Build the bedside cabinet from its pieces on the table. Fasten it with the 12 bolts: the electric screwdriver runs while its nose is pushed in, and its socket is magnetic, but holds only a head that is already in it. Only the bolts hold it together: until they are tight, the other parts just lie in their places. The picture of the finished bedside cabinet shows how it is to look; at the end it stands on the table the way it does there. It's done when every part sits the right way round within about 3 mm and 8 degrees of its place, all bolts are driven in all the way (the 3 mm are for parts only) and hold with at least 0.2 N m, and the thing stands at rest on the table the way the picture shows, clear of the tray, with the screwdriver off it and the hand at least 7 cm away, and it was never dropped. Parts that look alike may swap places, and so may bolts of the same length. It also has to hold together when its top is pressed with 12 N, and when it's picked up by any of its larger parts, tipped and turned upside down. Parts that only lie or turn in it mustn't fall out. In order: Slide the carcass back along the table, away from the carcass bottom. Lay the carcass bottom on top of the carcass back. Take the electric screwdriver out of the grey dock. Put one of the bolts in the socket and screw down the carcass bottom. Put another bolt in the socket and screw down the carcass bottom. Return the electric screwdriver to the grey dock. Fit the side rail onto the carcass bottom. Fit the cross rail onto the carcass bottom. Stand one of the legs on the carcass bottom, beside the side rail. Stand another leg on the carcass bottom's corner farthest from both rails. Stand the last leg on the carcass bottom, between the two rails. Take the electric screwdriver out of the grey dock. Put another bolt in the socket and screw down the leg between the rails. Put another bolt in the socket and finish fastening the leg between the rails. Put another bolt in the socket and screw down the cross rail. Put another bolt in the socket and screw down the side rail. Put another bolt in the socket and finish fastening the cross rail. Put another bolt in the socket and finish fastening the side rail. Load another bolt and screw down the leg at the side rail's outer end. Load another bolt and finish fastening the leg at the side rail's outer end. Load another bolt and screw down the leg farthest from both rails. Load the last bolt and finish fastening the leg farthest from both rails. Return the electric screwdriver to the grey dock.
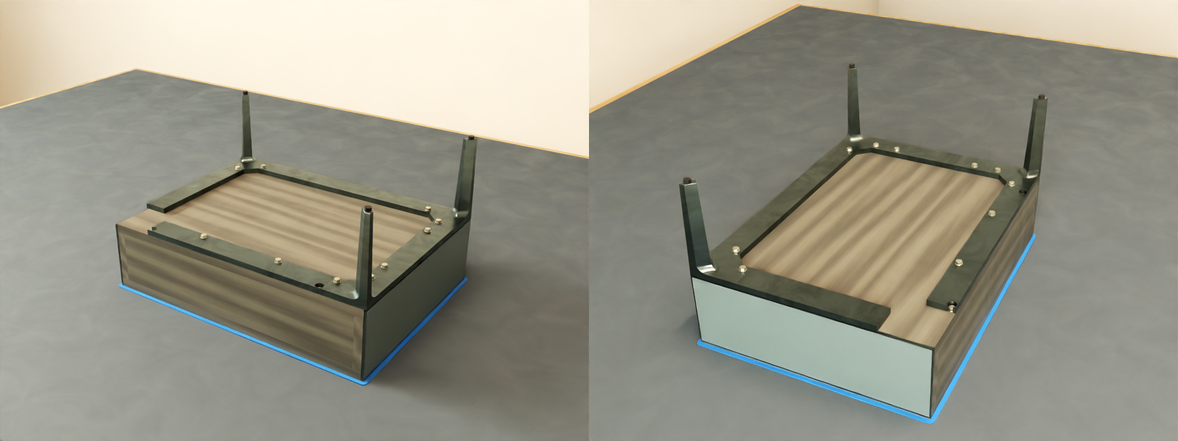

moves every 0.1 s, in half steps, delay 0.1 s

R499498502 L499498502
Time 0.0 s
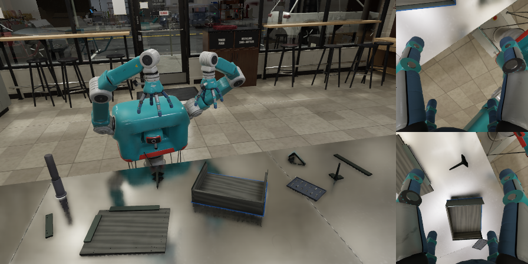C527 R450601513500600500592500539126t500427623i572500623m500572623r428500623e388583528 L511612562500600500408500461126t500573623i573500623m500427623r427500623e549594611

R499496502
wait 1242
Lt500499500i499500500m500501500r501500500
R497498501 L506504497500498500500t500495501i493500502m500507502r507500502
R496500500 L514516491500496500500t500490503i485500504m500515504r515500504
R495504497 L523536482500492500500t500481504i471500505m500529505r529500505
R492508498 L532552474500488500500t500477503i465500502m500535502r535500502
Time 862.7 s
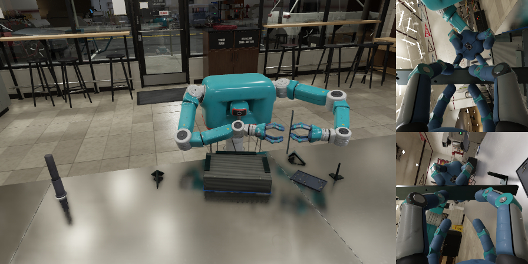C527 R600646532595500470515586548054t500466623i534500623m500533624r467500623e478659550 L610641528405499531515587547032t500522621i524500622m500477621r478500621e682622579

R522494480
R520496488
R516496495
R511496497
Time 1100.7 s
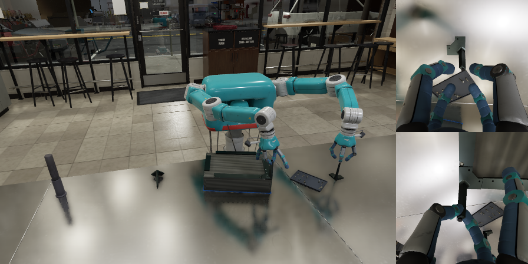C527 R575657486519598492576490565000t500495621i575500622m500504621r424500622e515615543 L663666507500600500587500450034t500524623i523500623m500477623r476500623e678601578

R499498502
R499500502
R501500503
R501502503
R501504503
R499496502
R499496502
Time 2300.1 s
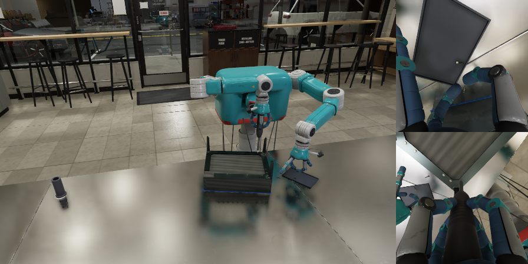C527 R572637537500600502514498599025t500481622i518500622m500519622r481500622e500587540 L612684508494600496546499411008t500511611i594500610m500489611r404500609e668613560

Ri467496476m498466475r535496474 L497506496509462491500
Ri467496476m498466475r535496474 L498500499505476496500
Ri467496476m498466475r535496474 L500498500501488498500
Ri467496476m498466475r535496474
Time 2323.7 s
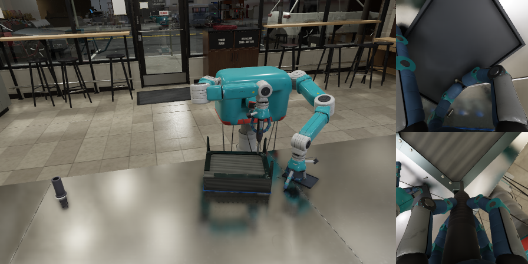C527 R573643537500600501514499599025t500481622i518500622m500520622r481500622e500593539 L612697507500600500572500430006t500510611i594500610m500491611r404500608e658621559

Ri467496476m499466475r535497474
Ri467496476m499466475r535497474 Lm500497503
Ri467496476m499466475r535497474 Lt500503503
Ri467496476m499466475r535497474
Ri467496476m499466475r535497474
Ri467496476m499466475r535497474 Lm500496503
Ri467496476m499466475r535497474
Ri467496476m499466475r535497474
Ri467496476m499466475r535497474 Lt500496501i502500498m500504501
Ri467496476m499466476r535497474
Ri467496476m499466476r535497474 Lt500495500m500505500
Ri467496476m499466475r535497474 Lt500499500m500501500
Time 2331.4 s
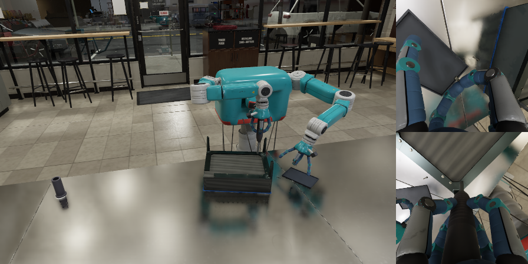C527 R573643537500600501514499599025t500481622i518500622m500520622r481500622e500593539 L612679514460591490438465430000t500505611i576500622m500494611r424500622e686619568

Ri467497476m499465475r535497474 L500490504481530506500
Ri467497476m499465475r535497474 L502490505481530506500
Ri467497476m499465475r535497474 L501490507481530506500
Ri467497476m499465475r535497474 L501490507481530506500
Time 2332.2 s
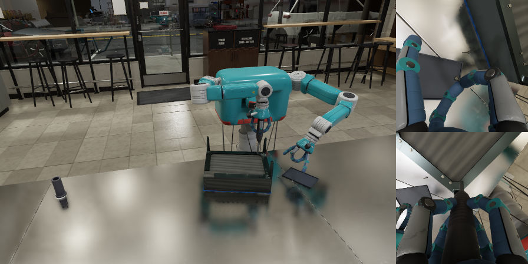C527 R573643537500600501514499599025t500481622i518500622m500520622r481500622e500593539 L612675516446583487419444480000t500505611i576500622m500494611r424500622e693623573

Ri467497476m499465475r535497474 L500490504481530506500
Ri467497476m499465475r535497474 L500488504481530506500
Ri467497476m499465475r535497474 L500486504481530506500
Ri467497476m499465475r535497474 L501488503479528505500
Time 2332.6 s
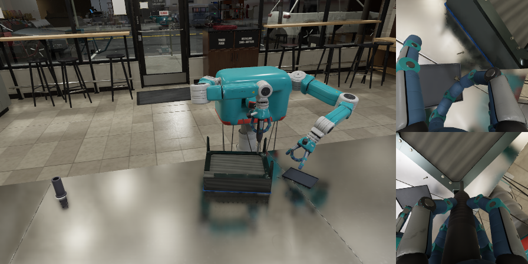C527 R573644537500600501514499599025t500481622i518500622m500520622r481500622e500593539 L612674517439579489421440508000t500505611i576500622m500494611r424500622e694626574

Ri467497476m499465475r535497474 L500490504477526506500
Ri467497476m499465475r535497474 L499490506475524505500e511504510
Ri467497476m499465475r535497474 L499490506473524504500t500496498
Ri467497476m499465475r535497474 L499490506473524504500
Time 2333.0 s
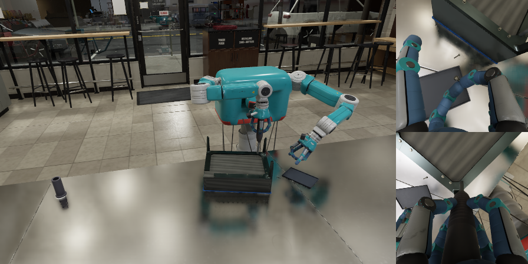C527 R573643537500600501514499599025t500481622i518500622m500520622r481500622e500593539 L612672517435575488426440531000t500505611i576500622m500494611r424500622e696627576

Ri467497476m499465475r535497474 L500492504473522504500
Ri467497476m499465475r535497474 L500490504472522506500
Ri467497476m499465475r535497474 L499490506472522506500t500497497
Ri467497476m499465475r535497474 L499490506471522503500
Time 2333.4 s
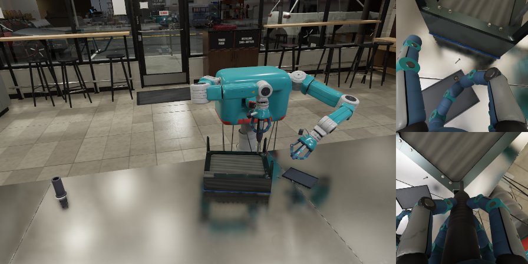C527 R573644537500600501514499599025t500481622i518500622m500520622r481500622e500593539 L612670518430569484435447555000t500505611i576500622m500494611r424500622e698630579

Ri467497476m499465475r535497474 L499490506471522503500
Ri467497476m499465475r535497474 L500490504473522504500
Ri467497476m499465475r535497474 L500490504473522504500
Ri467497476m499465475r535497474 L500488504472524506500
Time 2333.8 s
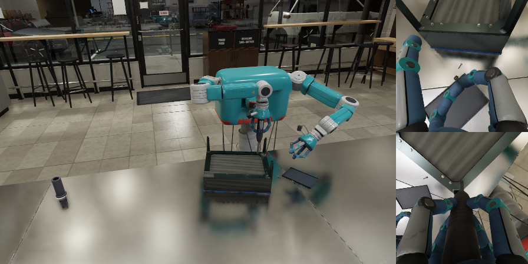C527 R573644537500600501514499599025t500481622i518500622m500520622r481500622e500593539 L611669520425563482450462578000t500505611i576500622m500495611r424500622e700634582

Ri467497476m499465475r535497474 L500488504472524506500
Ri467497476m499465475r535497474 L498488504473522504500
Ri467497476m499465475r535497474 L498490504473522504500
Ri467497476m499465475r535497474 L498490504472522506500
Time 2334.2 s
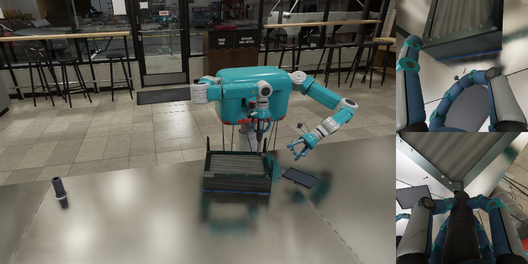C527 R573643537500600501514499599025t500481622i518500622m500520622r481500622e500593539 L611666520419557483466478591000t500505611i576500622m500495611r424500622e701637584

Ri467497476m499465475r535497474 L500492504473522504500
Ri467497476m499465475r535497474 L500490504476520503500
Ri467497476m499465475r535497474 L500492504480516503500
Ri467497476m499465475r535497474 L501494503487512502500
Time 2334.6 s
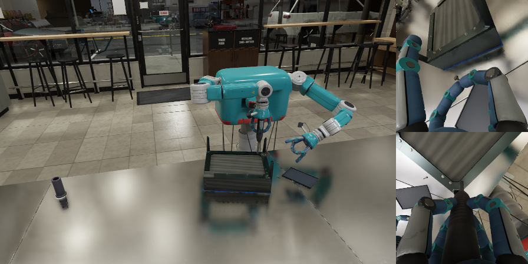C527 R573644537500600501514499599025t500481622i518500622m500520622r481500622e500593539 L611665521415551486481496598000t500505611i576500622m500495611r424500622e700641586

Ri467497476m499465475r535497474 L502494501495506502500
Ri467497476m499465475r535497474
Ri467497476m499465475r535497474
Ri467497476m499465475r535497474
Ri467497476m499465475r535497474
Ri467497476m499465475r535497474
Ri467497476m499465475r535497474
Ri467497476m499465475r535497474 L499498502498500499500
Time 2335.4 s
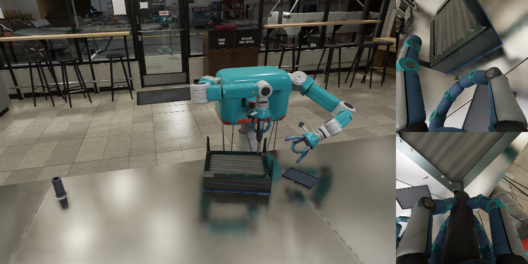C527 R573644537500600501514499599025t500481622i518500622m500520622r481500622e500593539 L611664521414550487485500599000t500505611i576500622m500495611r424500622e700641586

Ri467497476m499465475r535497474
Ri467497476m499465475r535497474
Ri467497476m499465475r535497474
Ri467497476m499465475r535497474
Ri467497476m499465475r535497474
Ri467497476m499465475r535497474
Ri467497476m499465475r535497474
Ri467497476m499465475r535497474
Ri467497476m499465475r535497474
Ri467497476m499465475r535497474
R496508503i467497476m499465475r535497474
R496498503i467497476m499465475r535497474
R498482504i467497476m499465475r535497474 L500496500
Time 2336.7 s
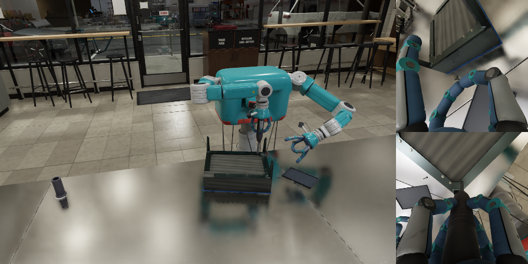C527 R572643537500600501514499599025t500481622i518500622m500520622r481500622e500593539 L611664522414550487485501599000t500505611i576500622m500495611r424500622e700641586

R498454504i467497476m499465475r535497474
R499426502i466497476m499465475r535497474
R499408502i466497476m499465475r535497474
R500406500i466497476m499465475r535497474
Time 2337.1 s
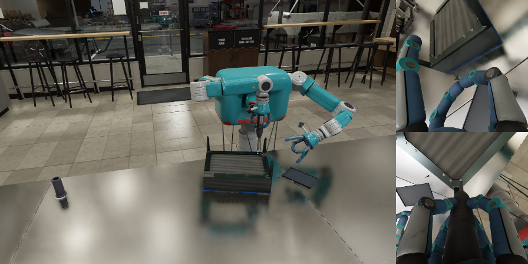C527 R572632537500600502514498599025t500481622i518500622m500520622r481500622e500587540 L611664521414550487485501599000t500505611i576500622m500495611r424500622e700641586

R501412494501504498500i466497476m499465475r535497474e507456513
R504426488505508496500i466497476m499465475r535497474
R508452475510514489500i466497476m499465475r535497474
R515476463513520484500i466497476m499465475r535497474
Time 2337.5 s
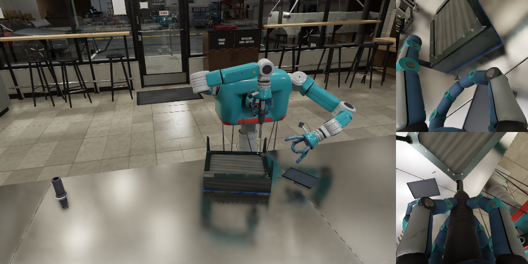C527 R573615535503600504518495598025t500481622i518500622m500520622r481500622e502580542 L611664521414550487485501599000t500505611i576500622m500495611r424500622e700641586

R516492456515524483500i466497476m499465475r535497474
R517498459515526483500i466497476m499465475r535497474 Lm500508493
R517504464516524486500i466497476m499465475r535497474
R516510465518524487500i466497476m499465475r535497474
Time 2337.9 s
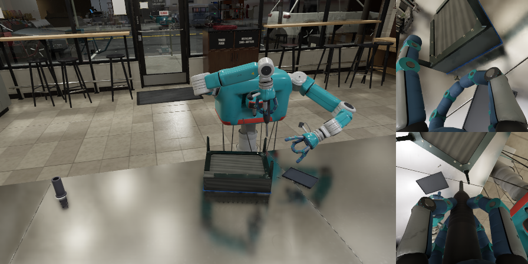C527 R577615525517597515534480592025t500481622i518500622m500520622r481500622e503585540 L611664521414550487485501599000t500505611i576500622m500495611r424500622e700641586

R517512464521524486500i466497475m499465475r535497474e506520492
R518514465521522486500i466497475m499465475r535497474
R516516465520522488500i466497475m499465475r535497474
R515518463520524488500i466497475m499465475r535497474
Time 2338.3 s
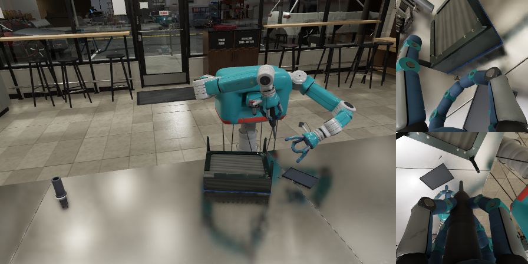C527 R581618517530592526546462580025t500481622i518500622m500520622r481500622e505590538 L611664521415550487485501599000t500505611i576500622m500495611r424500622e700641587

R513516462521524486500i466497475m499465475r535497474
R514516464521522486500i466497475m499465475r535497474
R514514469517520489500i466497475m499465475r535497474
R513510475516518490500i466497475m499465475r535497474
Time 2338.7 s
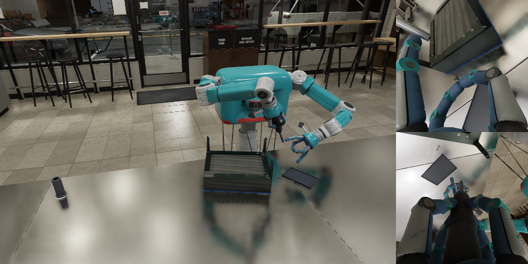C527 R585623509543584534555446564025t500481622i519500622m500519622r481500622e509596537 L611664521415550487485501599000t500505611i576500622m500495611r424500622e700641586

R509506482511512492500i466497476m499465475r535497474
R506502492507508495500i466497476m499465475r535497474 L499498502
R503498499i466497475r535497473
Ri466497475r535497473
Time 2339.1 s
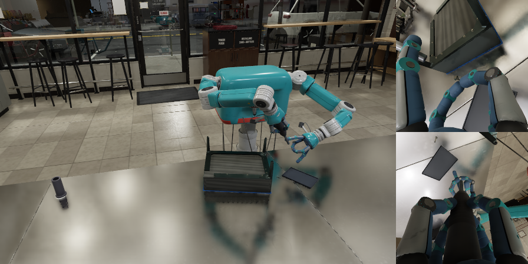C527 R587625506550579536557438554025t500481622i518500622m500520622r481500622e510599537 L611664521414550487485501599000t500505611i576500622m500495611r424500622e700641586

R499496502i466497475r535497473
Ri466497476m499465475r535497474
Ri466497476r535497474
Ri466497475r535497473
Ri466497475r535497473
Ri466497475r535497473
Ri466497476r535497474
Ri466497475r535497473
Ri466497475r535497473
Ri466497475r535497473
Ri466497475r535497473
Ri466497475r535497473
Ri466497475r535497474
Ri466497475r535497474
Ri466497475r535497474
Ri466497475r535497473
Ri466497475r535497474 Lt500497498
Ri466497475r535497474
Ri466497475r535497474
Ri466497475r535497474
Ri466497475r535497474
Ri466497475r535497474
Ri466497475r535497474
Ri466497475r535497474
Ri466497475r535497474
Ri466497475r535497474
Ri466497475r535497474
Ri466497475r535497474
Ri466497475r535497474
Ri466497475r535497474
Ri466497475r535497474
Ri466497475r535497474
Ri466497475m500465474r535497474
Rt500525485i466497475r535497474
Ri466497475r535497474
Ri466497475r535497474
Ri466497475r535497474
Ri466497475r535497474
Ri466497475r535497474
Ri466497475r535497474
Ri466497475r535497474
Ri466497475r535497474
Ri466497475r535497474
Ri466497475r535497474
Ri466497475r535497474
Ri466497475r535497474
Ri466497475r535497474
Ri466497475r535497474
Ri466497475r535497474
Ri466497475r535497474
Ri466497475r535497474
Ri466497475r535497474
Ri466497475r535497474
Ri466497475r535497474
Ri466497475r535497474
Ri466497475r535497474
Ri466497475r535497474
Ri466497475r535497474
Ri466497475r535497474
Ri466497475r535497474
Ri466497475r535497474
Ri466497475r535497474
Ri466497475r535497474
R499496502502504501500i466497475r535497474
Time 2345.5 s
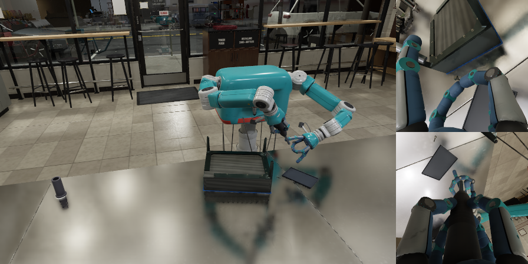C527 R587625506550579536557439554025t500481622i518500622m500520622r481500622e510599537 L611664521414550487485501599000t500505611i576500622m500495611r424500622e700641586

R501498503504508505500i466497475r535497474
R503502504508514506500i466497475r535497474
R506504505511520508500i466497475r535497474
R506506505513524509500i466497475r535497474
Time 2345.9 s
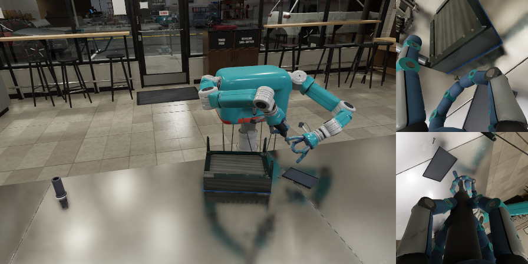C527 R587626506550579536564438546025t500481622i518500622m500520622r481500622e510599537 L611664521414550487485501599000t500505611i576500622m500495611r424500622e700641586

R508504506515526510500i466497475r535497474
R509504505517526511500i466497475r535497474
R509504505515524510500i466497475r535497474
R507504504513522509500i466497475r535497474
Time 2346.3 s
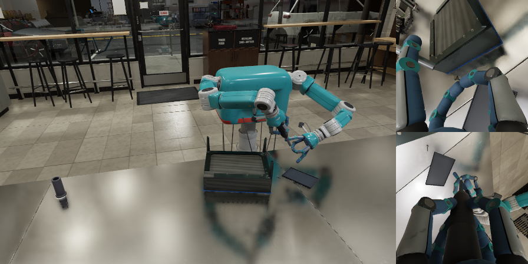C527 R589628507551579535575440528025t500481622i518500622m500520622r481500622e511600537 L611664521414550487485501599000t500505611i576500622m500495611r424500622e700641586

R505502503511518508500i466497475r535497474
R503500504506512505500i466497475r535497474
R501496503503508504500i466497475r535497474
R499496502502504501500i466497475r535497474
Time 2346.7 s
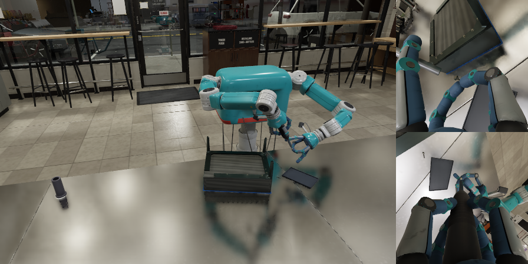C527 R590630507550579535581443512025t500481622i518500622m500520622r481500622e511600537 L611664521414550487485501599000t500505611i576500622m500495611r424500622e700641586

Ri466497475r535497474
Ri466497475r535497474
Ri466497475r535497474
Ri466497475r535497474
Ri466497475r535497474
Ri466497475r535497474
Ri466497475r535497474
Ri466497474r535497474
Ri466497474r535497474
Ri466497475r535497474
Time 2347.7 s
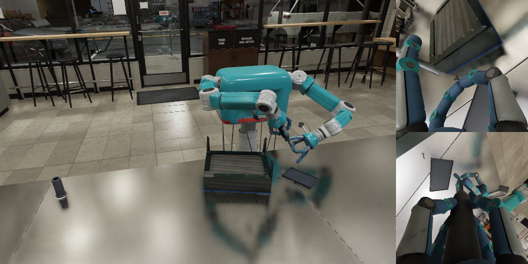C527 R590630507551579535581443511025t500481622i518500622m500520622r481500622e511600537 L611664521414550487485501599000t500505611i576500622m500495611r424500622e700641586

Ri466497475r535497474
Ri466497475r535497474
Ri466497474r535497474
Ri466497474r535497474
Ri466497475r535497474
Ri466497475r535497474
Ri466497475r535497474
Ri466497474r535497474
Ri466497474r535497474
Ri466497474r535497474
Ri466497475r535497474
Ri466497475r535497474
Ri466497474r535497474
Ri466497474r535497474
Ri466497474r535497474
Ri466497475r535497474
Ri466497475r535497474
Ri466497474r535497474
Ri466497474r535497474
Ri466497474r535497474
Ri466497474r535497474
Ri466497474r535497474
Ri466497474r535497474
Ri466497475r535497474
Ri466497474r535497474
Ri466497474r535497474
Ri466497474r535497474
Ri466497474r535497474
Ri466497474r535497474
Ri466497474r535497474
Ri466497474r535497474
Ri466497474r535497474
Ri466497474r535497474
Ri466497474r535497474
Ri466497474r535497474
Ri466497474r535497474
Ri466497474r535497474
Ri466497474r535497474
Ri466497474r535497474 L499496502
Ri466497474r535497474 L498492499504500500500
Ri466497474r535497474 L497486496508500502500
Ri466497474r535497474 L494484495508502502500
Ri466497474r535497474 L491486495508502502500
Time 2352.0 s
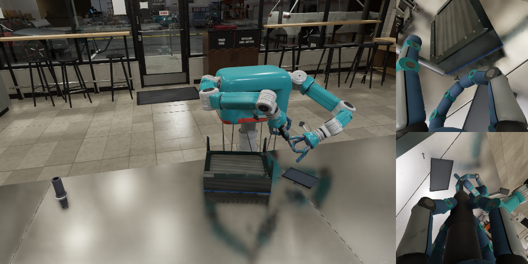C527 R590630507551579535581443511025t500481622i518500622m500520622r481500622e511600537 L610663520414550490486496599000t500505611i576500622m500495611r424500622e698640585

Ri466497474r535497474 L492488498508502502500
Ri466497474r535497474 L496488500506502501500
Ri466497474r535497474 L498490499504502500500
Ri466497474r535497474 L499492502
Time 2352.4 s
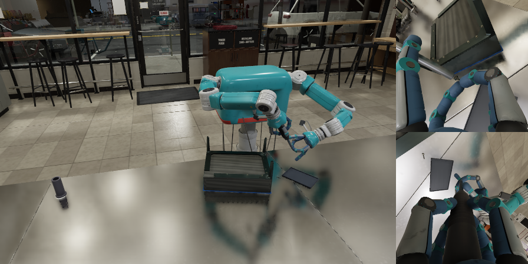C527 R590630507551579535581443511025t500481622i518500622m500520622r481500622e511600537 L609661520413550493487491599000t500505611i576500622m500495611r424500622e697639582

Ri466497474r535497474 L497494501
Ri466497474r535497474 L497494501
Ri466497474r535497474 L497494501
Ri466497474r535497474 L497494501500498500500
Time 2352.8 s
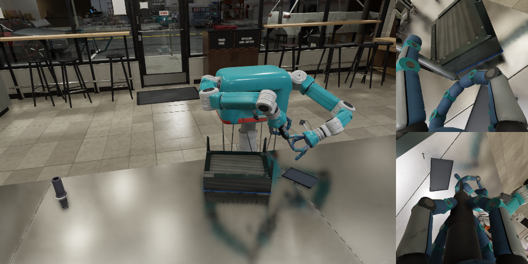C527 R590630507551579535581443511025t500481622i518500622m500519622r481500622e511600537 L609660519413550494487491599000t500505611i576500622m500495611r424500622e696639582

Ri466497474r535497474 L497494501496494498500
Ri466497474r535497474 L499494502494488495500
Ri466497474r535497474 L499494502494484495500
Ri466497474r535497474 L499494502494484495500
